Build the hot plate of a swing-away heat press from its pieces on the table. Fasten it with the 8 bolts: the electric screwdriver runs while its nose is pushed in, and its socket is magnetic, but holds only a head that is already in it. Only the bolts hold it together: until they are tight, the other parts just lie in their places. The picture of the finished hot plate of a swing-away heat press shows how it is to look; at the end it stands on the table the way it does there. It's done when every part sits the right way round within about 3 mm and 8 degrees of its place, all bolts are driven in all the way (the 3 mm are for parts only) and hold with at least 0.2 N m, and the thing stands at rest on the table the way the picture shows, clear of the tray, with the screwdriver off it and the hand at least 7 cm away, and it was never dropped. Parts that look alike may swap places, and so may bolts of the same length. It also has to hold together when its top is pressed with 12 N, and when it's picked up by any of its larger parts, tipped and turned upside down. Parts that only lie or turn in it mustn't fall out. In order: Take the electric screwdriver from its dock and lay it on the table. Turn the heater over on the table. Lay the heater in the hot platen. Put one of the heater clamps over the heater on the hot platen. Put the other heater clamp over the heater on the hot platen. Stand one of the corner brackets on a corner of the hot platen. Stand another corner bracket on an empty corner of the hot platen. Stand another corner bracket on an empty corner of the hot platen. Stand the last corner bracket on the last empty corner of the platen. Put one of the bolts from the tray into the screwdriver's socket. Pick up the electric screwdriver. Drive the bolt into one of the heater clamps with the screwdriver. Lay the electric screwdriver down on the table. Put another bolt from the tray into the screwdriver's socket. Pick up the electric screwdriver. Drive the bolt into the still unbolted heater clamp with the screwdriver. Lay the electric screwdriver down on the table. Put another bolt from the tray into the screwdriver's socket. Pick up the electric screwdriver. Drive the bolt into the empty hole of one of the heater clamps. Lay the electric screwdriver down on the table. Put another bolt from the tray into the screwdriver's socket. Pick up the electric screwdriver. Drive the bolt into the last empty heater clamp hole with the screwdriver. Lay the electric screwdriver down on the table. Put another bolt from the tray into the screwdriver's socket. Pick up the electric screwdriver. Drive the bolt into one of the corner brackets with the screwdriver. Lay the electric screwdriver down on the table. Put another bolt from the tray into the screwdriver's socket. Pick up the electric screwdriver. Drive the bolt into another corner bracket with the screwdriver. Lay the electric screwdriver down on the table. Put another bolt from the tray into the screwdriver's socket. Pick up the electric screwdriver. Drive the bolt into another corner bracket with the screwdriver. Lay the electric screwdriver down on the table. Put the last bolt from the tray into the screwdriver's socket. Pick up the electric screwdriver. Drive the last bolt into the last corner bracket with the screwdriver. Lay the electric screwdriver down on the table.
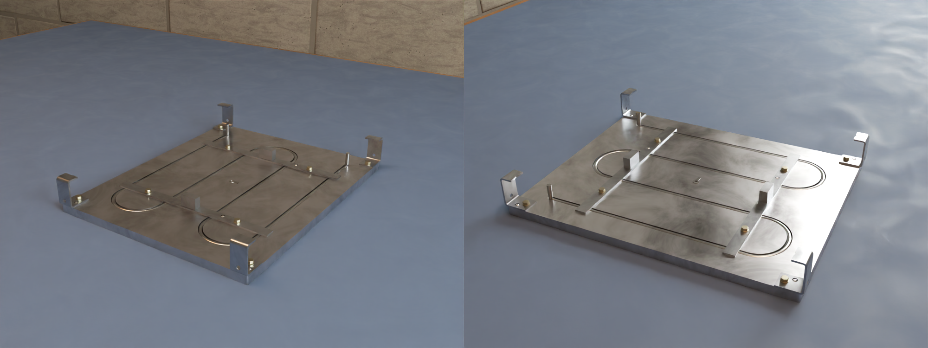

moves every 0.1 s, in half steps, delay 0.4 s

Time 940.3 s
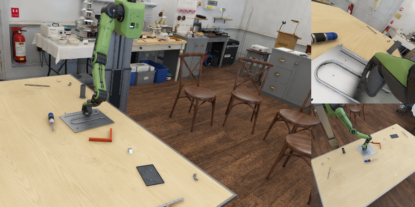C524 R419722658490599494434498575000t518542606i519555608m507545563r490543555e427636702

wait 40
R500502500t503518487
hold
R500504500
R500506500
R500508500500500498500
R500506500
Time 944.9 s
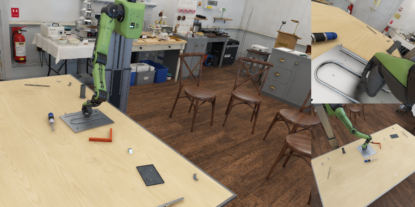C524 R419722658490599494434498575000t518541606i519555608m507545563r490543555e427636702

R500504500
hold
hold
R500498500502500500500
